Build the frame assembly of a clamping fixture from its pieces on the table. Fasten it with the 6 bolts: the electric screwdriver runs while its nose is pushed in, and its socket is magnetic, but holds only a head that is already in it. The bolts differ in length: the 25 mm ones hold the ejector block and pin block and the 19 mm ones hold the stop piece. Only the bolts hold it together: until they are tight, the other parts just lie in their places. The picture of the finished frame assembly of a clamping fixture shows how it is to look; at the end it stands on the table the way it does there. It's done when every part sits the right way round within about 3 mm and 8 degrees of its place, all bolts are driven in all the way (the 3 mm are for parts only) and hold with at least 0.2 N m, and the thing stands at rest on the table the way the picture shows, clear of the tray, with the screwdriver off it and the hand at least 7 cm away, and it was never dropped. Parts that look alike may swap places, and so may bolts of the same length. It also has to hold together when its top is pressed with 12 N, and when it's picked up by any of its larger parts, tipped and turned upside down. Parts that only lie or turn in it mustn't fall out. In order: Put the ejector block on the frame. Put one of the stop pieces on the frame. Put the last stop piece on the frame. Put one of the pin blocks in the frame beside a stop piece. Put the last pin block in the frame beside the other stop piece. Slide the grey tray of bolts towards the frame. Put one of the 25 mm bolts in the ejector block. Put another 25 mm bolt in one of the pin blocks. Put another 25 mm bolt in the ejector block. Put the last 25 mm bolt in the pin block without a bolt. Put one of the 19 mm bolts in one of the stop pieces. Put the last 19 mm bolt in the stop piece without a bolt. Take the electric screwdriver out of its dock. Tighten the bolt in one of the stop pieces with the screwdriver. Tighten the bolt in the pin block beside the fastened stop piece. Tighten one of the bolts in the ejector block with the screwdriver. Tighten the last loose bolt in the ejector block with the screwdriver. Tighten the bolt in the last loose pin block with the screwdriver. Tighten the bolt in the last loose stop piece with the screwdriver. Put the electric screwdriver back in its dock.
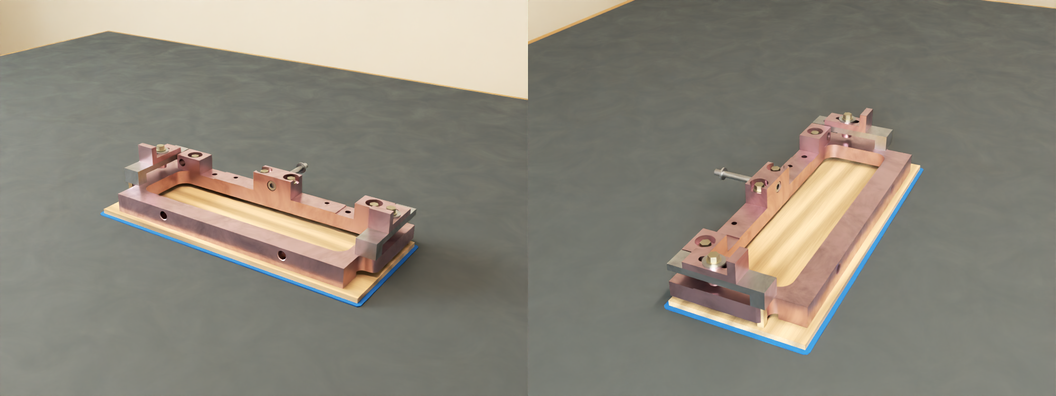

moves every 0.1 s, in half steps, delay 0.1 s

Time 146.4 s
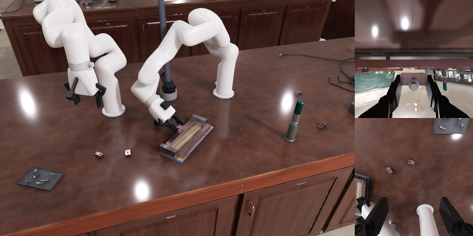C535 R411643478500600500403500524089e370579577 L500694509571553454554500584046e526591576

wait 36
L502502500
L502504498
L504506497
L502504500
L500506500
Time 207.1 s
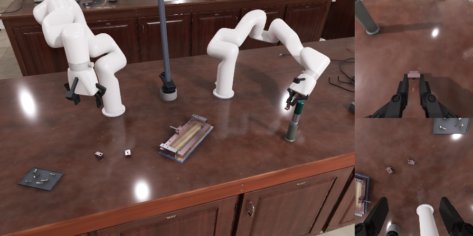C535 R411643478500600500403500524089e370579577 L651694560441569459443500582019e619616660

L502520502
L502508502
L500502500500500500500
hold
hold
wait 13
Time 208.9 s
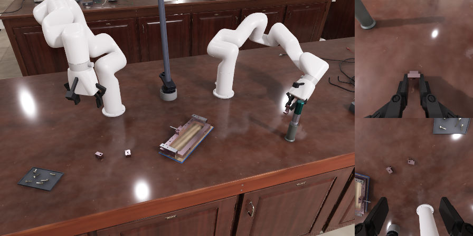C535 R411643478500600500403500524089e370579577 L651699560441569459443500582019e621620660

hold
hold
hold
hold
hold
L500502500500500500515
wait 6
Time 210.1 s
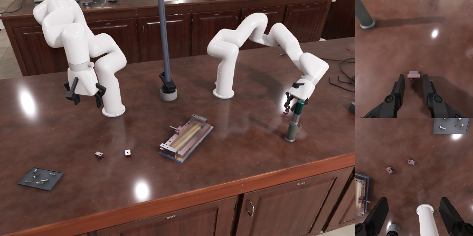C535 R411643478500600500403500524089e370579577 L651700560440569459443500582035e621620660

hold
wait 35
L500492500
L500480500
L500458500503500495500
L496436499510500486500
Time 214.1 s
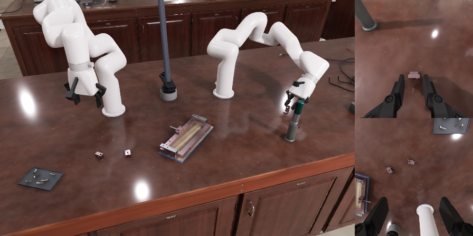C535 R411643478500600500403500524089e370579577 L651697560441569459443500582035e620619660

L495434495520500472500
L491458495528500461500
L489480494532502452500e455412473
L493492495534500450500
L493500495534500450500
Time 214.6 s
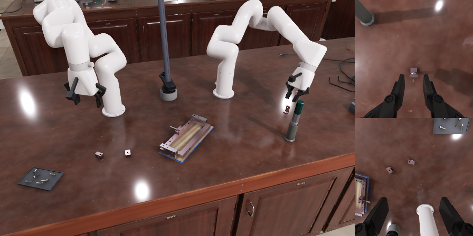C535 R411643478500600500403500524089e370579577 L649685559467592477444500583035e611599656

L493502495534500450500e455420439
L491502495534500452500
L493500497534500450500
L493500497534502450500e448436411
L494500499534500450500
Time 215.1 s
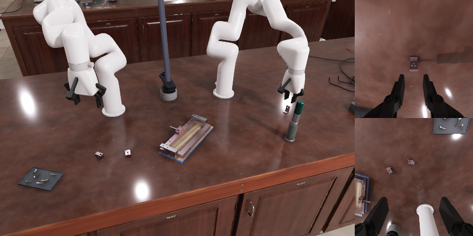C535 R411643478500600500403500524089e370579577 L647685558512599509444500583035e598578639

L493496493534500450500
L491496493534500450500e446466385
L493496493536500449500
L490498491536502449500
L493510493531500454500
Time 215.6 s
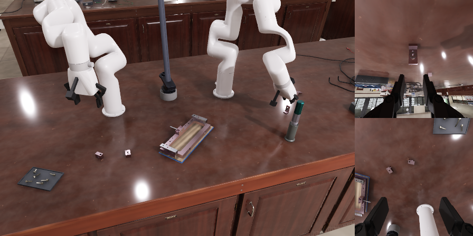C535 R411643478500600500403500524089e370579577 L646685556553576537443499582035e583567609

L495534493526500459500
L497546496519500470500
L498544502
L503526504
hold
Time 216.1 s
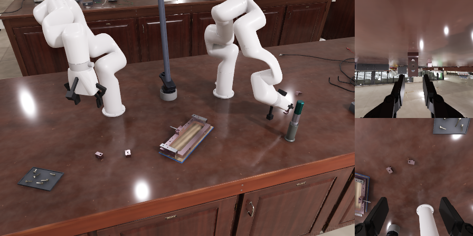C535 R411643478500600500403500524089e370579577 L645694556570553549443500582035e558577573

hold
L500500500
hold
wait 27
L502504500
L502510500
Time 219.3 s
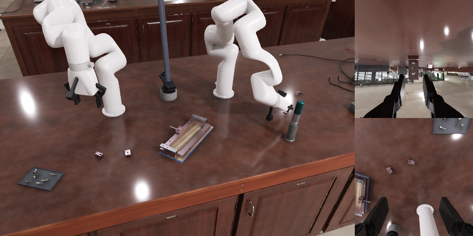C535 R411643478500600500403500524089e370579577 L645694556570553548443500582035e558578572

L502520500
L500528498
L498532500
L498526500
L500516500
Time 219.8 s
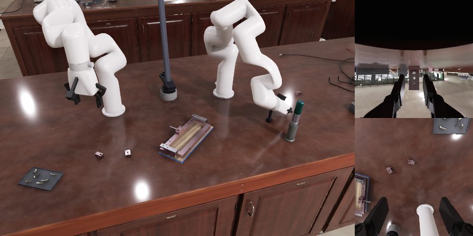C535 R411643478500600500403500524089e370579577 L645700556570553548443500582035e556582566

hold
hold
L500500500500500500466
hold
hold
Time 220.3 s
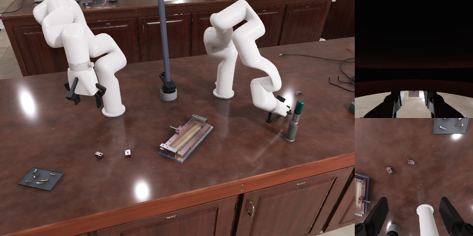C535 R411643478500600500403500524089e370579577 L645702556570553548443500582035e556584564

hold
hold
hold
hold
hold
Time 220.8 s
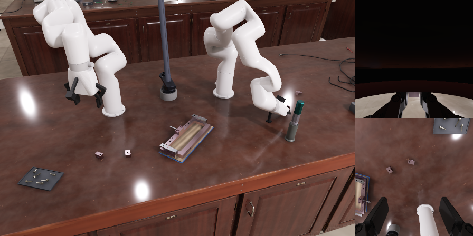C535 R411643478500600500403500524089e370579577 L645702556570553548443500582020e556584564

hold
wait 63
L500492500
L500480500
L491456495499502504500
L478434490497504509500
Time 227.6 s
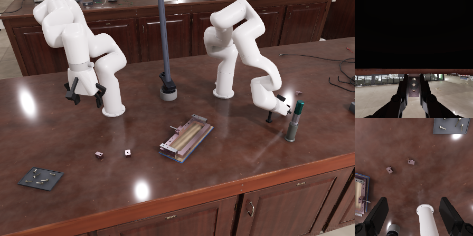C535 R411643478500600500403500524089e370579577 L645700556570553548443500582019e556582566

L451438476493508521500
L421462463492512536500
L403486456495514543500
L396494449496518547500
L396496449499520551500
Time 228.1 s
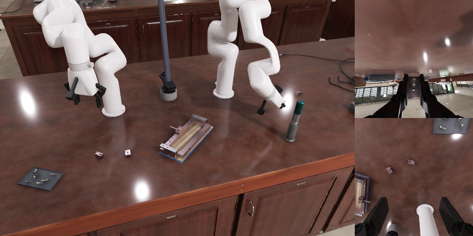C535 R411643478500600500403500524089e370579577 L630689548559571538452493587019e570568594

L395496445501520553500
L393498443505522554500
L394500447509526551500
L394498447510532549500
L396496449512538545500
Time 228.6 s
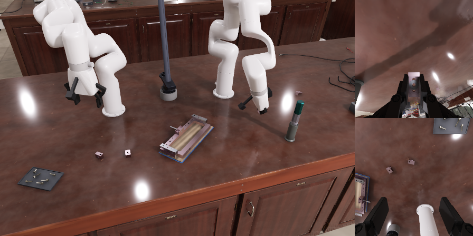C535 R411643478500600500403500524089e370579577 L602688535528590532478473594019e572567598

L400496450513544540500
L405496453514550536500e444514457
L412496458513552530500
L416498459513554526500
L420500459514556524500
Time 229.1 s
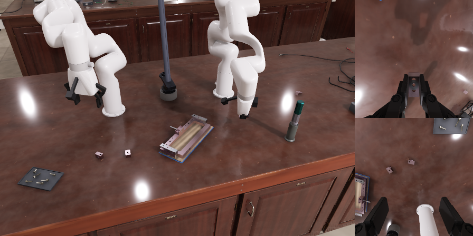C535 R411643478500600500403500524089e370579577 L577687523511593536528462588019e560570588

L425502462514556520500
L429500463511556518500
L433498467511558514500
L435496466510560512500
L436498468510558510500
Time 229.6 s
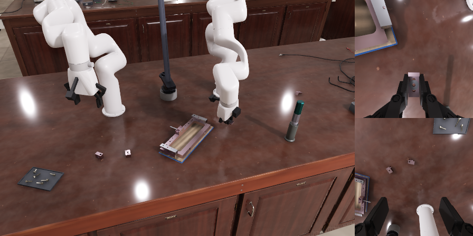C535 R411643478500600500403500524089e370579577 L558687513515590540574463556019e550576579

L442498469510558510500e466522481
L444496469510558510500
L444496469510558509500
L444496469509560507500
L446498471507560507500
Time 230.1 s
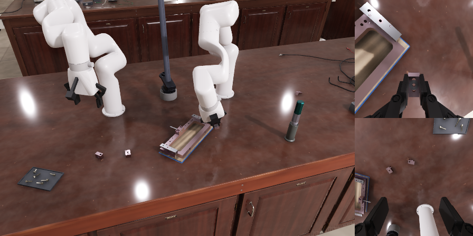C535 R411643478500600500403500524089e370579577 L542686504528589537595468506019e542581574

L446498471507560507500
L451500472507560507500
L449498474509560507500
L451496472509560505500
L449496472509560505500
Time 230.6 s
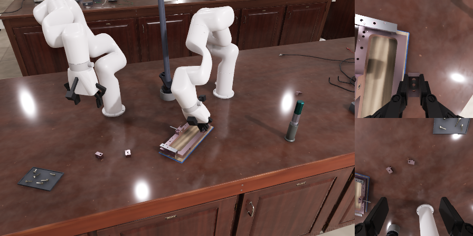C535 R411643478500600500403500524089e370579577 L528685497540588525584476452019e537586572

L449496472509560503500
L453496474509560503500
L453498474510560500500e480512501
L451500474510560500500
L449500474510560498500
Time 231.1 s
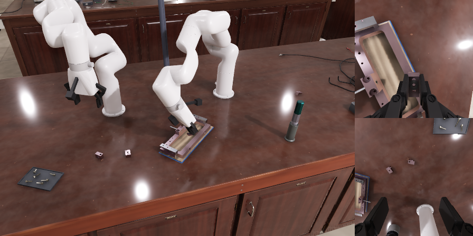C535 R411643478500600500403500524089e370579577 L515684489547588508546484413019e533589571

L450496470508560497500
L450496470508560497500
L451498472507558495500
L451500472507560495500
L449498472507560493500
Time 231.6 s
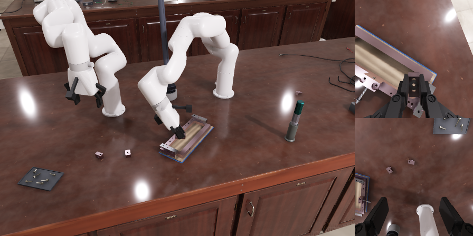C535 R411643478500600500403500524089e370579577 L501684482549587489492492401019e529593570

L451504474505556493500
L454518477505552493500
L467530483503538495500
L485532492500518498500
L498524498
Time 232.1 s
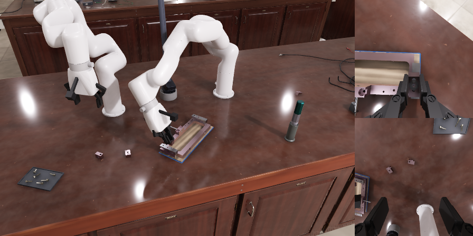C535 R411643478500600500403500524089e370579577 L489687476545585472447500415019e526596569

L500512502
L500502500500500500500
hold
hold
hold
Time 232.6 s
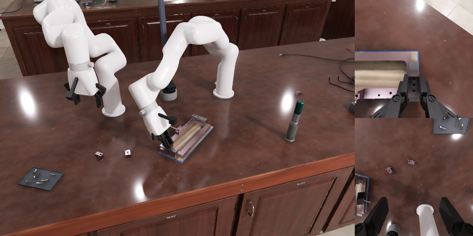C535 R411643478500600500403500524089e370579577 L489690475544585470445499417019e526597568

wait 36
L500502500502500500500
L500504498502498500500
L500506498
L500506500
L500506502
L500506502
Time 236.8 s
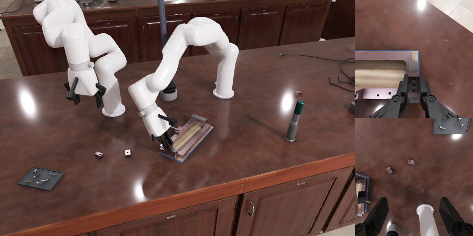C535 R411643478500600500403500524089e370579577 L489691475545585471446500416019e526598568

L500506500
L500506500
hold
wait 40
L500504500500500500515
L500504500500500500511
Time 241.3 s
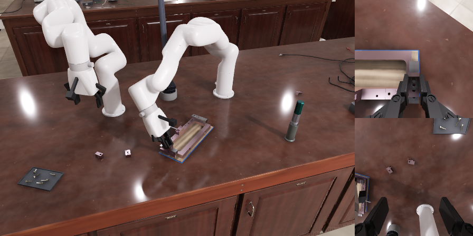C535 R411643478500600500403500524089e370579577 L489692475545585471446500416019e525598568

hold
hold
hold
hold
hold
hold
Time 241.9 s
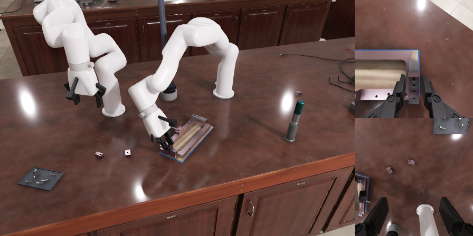C535 R411643478500600500403500524089e370579577 L489693475545585471446500416030e525599567

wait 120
L500490500
L500476500
L509450507502498502500
L523432518503496504504
L550442532503492508500e539438536
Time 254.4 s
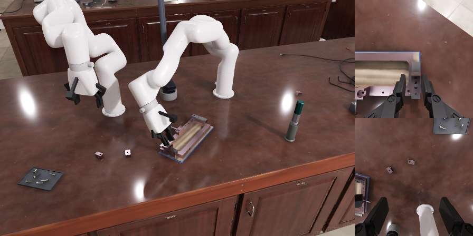C535 R411643478500600500403500524089e370579577 L490685477544585472446500416030e527596569

L574470552508486509500
L592490562508484511500
L594494561506484513500
L592500564509484515500
L592504565509482515500
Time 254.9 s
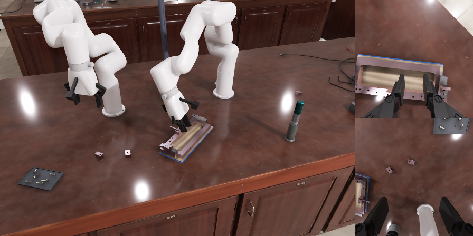C535 R411643478500600500403500524089e370579577 L511679491538590481457500410034e541579579

L592502564506482513500
L590504566506484513500
L592504565506484513500
L590500562505484515500
L590502562505484515500
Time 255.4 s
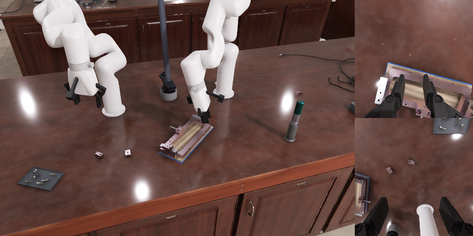C535 R411643478500600500403500524089e370579577 L535680508528595491471500404034e559569593

L587504560505482515500
L592502564505482515500
L591500560505484515500
L594500561503484518500e562506577
L590500562503484518500
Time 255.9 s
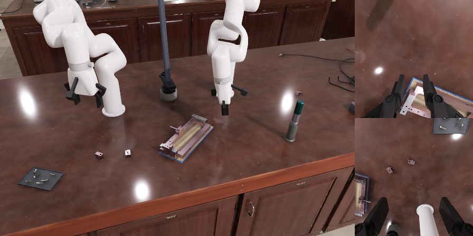C535 R411643478500600500403500524089e370579577 L559680524515599498486500401034e574566611

L590500564503484518500
L588502562503484518500
L592502562501482520500
L588502562501484520500
L590502562500484522500
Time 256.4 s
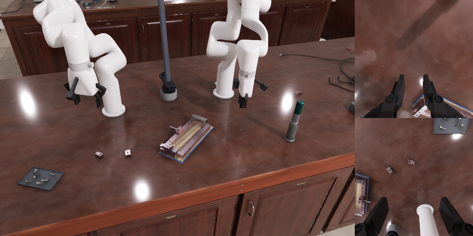C535 R411643478500600500403500524089e370579577 L583680541497600500501500400034e586572634

L585502561499484520500
L590502562499482520500
L594502565500484522500
L594500563498484523500e494516525
L594502563496482523500
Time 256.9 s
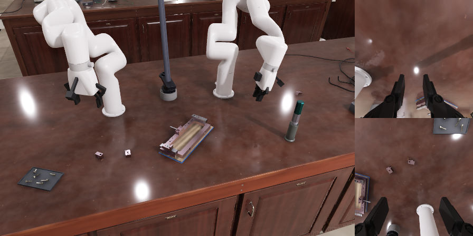C535 R411643478500600500403500524089e370579577 L606681558476597496516500401034e584579650

L590500564496484525500
L590498564496484525500
L592496564494484525500
L591498560492484526500
L591500558492484526500e556518497
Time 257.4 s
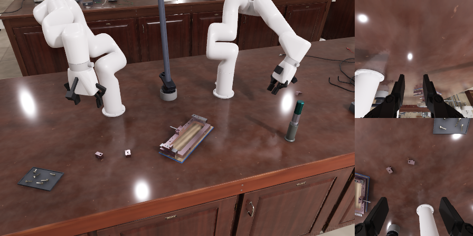C535 R411643478500600500403500524089e370579577 L630681575455588485531499405034e587581652

L591500560492484526500
L594502563490484526500
L594500561490484524500
L591502560490484524500
L591500556488486524500
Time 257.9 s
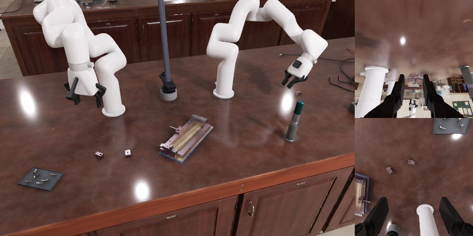C535 R411643478500600500403500524089e370579577 L655681591440574469545499411034e604591654

L589502558486484527500
L591500558486484525500
L589508556486486525500
L581518549486488523500
L559542537489490518500
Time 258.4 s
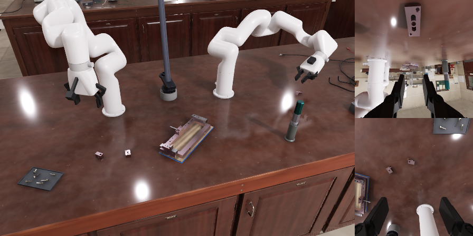C535 R411643478500600500403500524089e370579577 L679681606431554451557499418034e623613655

L534560521493494509500e541572467
L517558505497498505500
L509542503
L504520501
L500510500
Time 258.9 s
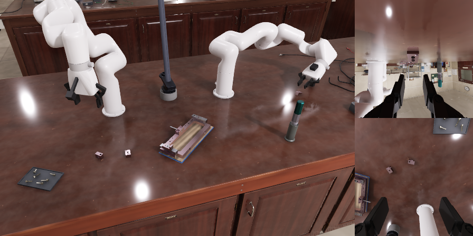C535 R411643478500600500403500524089e370579577 L686694611430547446561500421034e633631648

hold
hold
hold
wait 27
L500506500
L500514502
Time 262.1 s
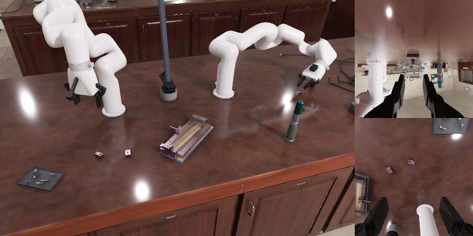C535 R411643478500600500403500524089e370579577 L686694611430547446561500421034e633632648

L500528502500500502500
L500534502
L500532500
L500524502
L500514500
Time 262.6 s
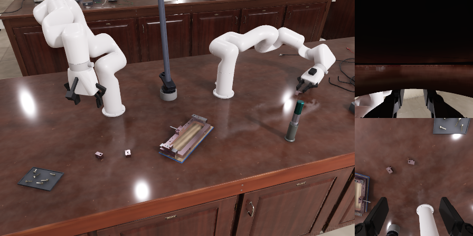C535 R411643478500600500403500524089e370579577 L686701611430546446561500421034e634636647

L500506498
hold
L500498500500500500466
hold
hold
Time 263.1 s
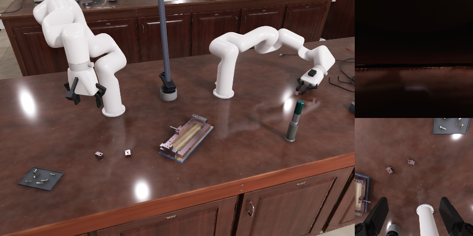C535 R411643478500600500403500524089e370579577 L686703611430546446561500421034e634637646

hold
hold
hold
hold
hold
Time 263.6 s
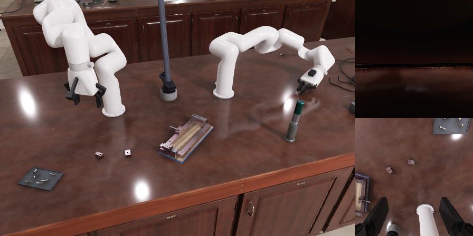C535 R411643478500600500403500524089e370579577 L686702611430546446561500421020e634637647

hold
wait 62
L500494500
L500480500
L500456498502498498500
L499430496503496495500e481440519
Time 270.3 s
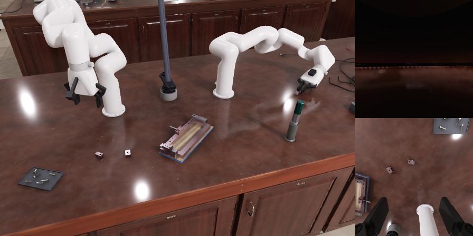C535 R411643478500600500403500524089e370579577 L686701611430546446561500421019e634636647

L497418492512492486500
L487422486524484472500
L479442485532476464500
L477462482538474461500
L474482480540474463500
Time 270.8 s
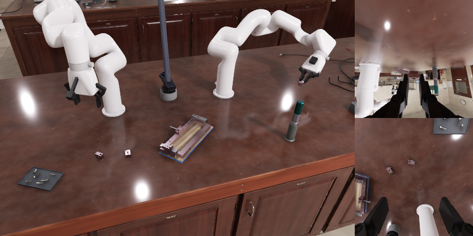C535 R411643478500600500403500524089e370579577 L684682608445566448569501428019e619609656

L475494482542474462500
L475498484544472462500e402386437
L475502482545474466500
L475502482548474470500
L475502482548474472500
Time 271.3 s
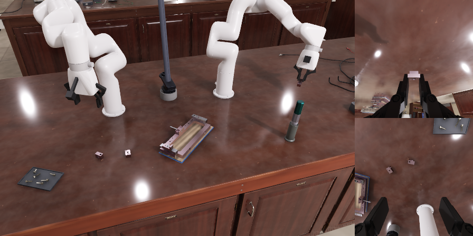C535 R411643478500600500403500524089e370579577 L678680604481594472584501446019e594579645

L475500482550476473500
L473504486551476479500e454470398
L471508483550476483500
L474500488552474481500
L476496480554476485500
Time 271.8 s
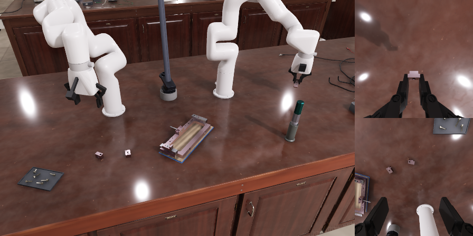C535 R411643478500600500403500524089e370579577 L671681600504599515595501468019e581567618

L479498481557476486500
L478506477555476491500
L476516480554476493500
L481532483544480495500
L488552490530488497500
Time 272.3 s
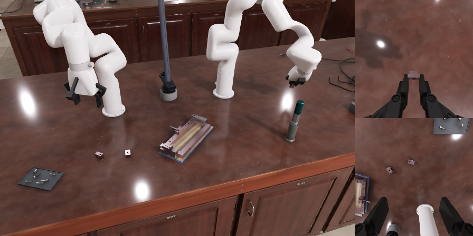C535 R411643478500600500403500524089e370579577 L664683595506579562600500491019e583570591

L494564499514494500500
L498562498
L500548498500500500500
L500532498
L502516498
